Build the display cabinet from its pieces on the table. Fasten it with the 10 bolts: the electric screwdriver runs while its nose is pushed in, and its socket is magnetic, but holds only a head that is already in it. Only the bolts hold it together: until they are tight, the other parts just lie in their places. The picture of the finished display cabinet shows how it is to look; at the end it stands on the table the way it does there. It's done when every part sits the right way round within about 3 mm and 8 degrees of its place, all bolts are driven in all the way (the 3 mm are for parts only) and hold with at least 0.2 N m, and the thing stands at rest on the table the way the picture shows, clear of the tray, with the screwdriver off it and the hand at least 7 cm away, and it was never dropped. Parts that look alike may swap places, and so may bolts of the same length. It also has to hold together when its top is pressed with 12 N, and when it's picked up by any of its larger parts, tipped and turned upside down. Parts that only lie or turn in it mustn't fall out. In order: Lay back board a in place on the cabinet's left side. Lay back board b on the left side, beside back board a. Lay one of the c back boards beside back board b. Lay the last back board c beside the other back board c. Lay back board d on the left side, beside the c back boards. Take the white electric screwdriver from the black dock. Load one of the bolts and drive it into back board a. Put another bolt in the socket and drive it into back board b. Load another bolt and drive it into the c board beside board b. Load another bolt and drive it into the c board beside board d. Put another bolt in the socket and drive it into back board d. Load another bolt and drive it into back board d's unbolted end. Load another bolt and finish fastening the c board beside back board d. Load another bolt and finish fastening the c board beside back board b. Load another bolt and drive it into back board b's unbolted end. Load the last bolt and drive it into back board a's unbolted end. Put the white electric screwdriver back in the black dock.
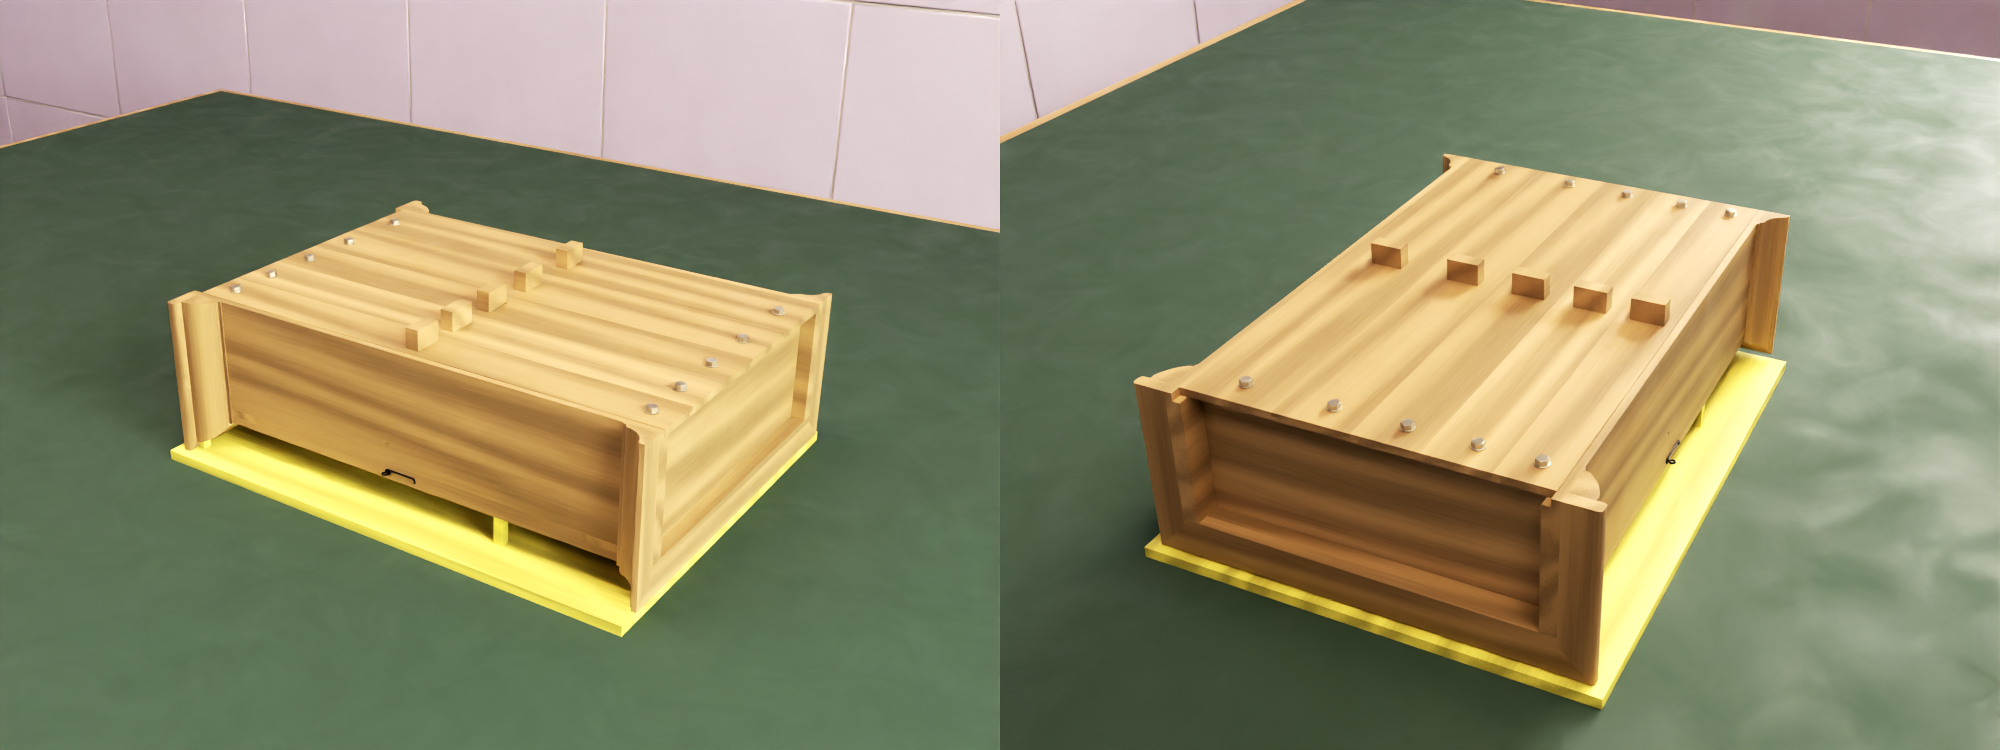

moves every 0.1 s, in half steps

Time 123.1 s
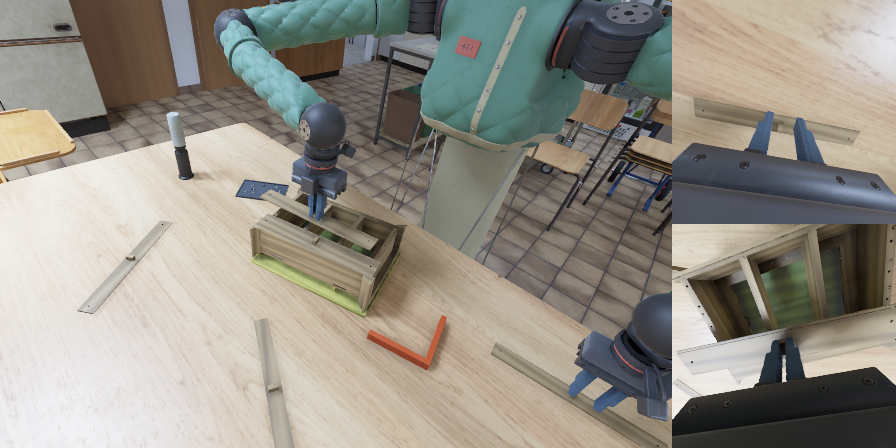C539 R502623402499600501586501449006e439553509 L625646315500600500421500561030e737537345

R536520491499490498500
R518522496
R506518502
R501510504
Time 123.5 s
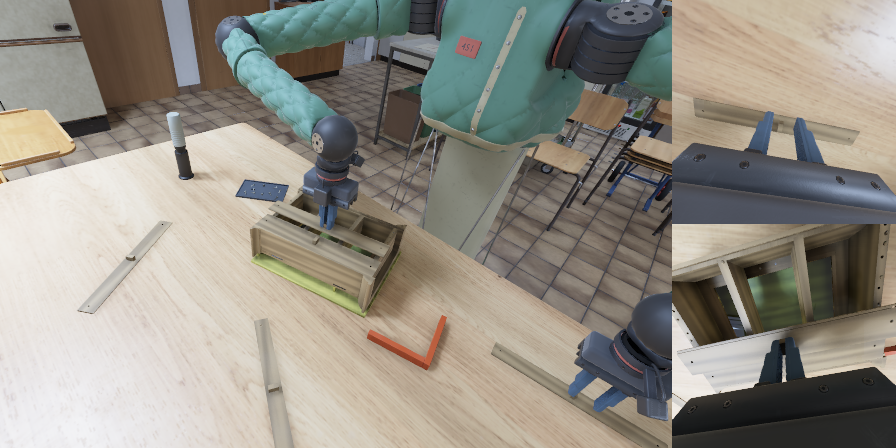C539 R507628401500600501588500453006e441556506 L625646315500600500421500561030e737537345

hold
hold
hold
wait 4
R499496502499500502500
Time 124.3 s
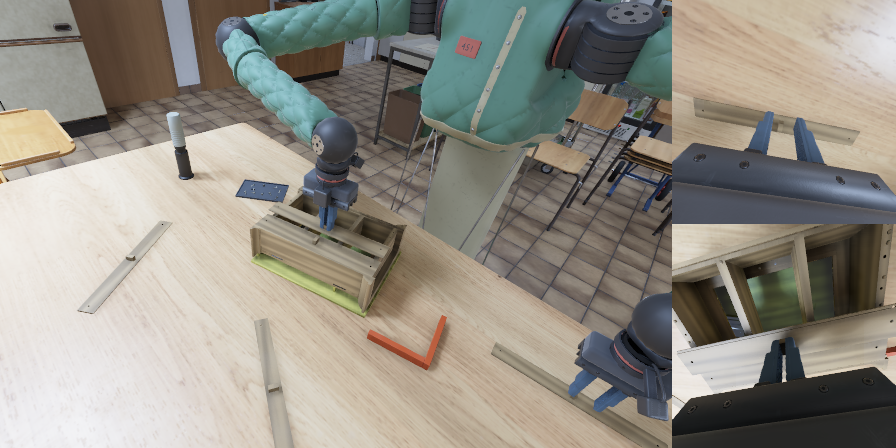C539 R507629401500600501588500453006e441556506 L625646315500600500421500561030e737537345

hold
hold
hold
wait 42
R501502504508500494500
